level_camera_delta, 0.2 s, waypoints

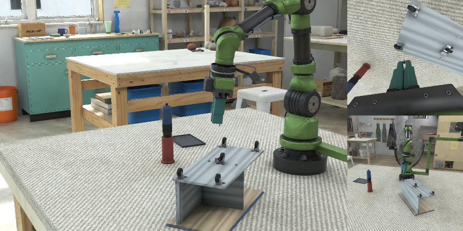R 115 327 1341, -11 99 6, 11 7 -99, 6. Camera 540, 0 23 97, 100 2 0

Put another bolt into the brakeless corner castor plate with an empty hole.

R498527507493492489494
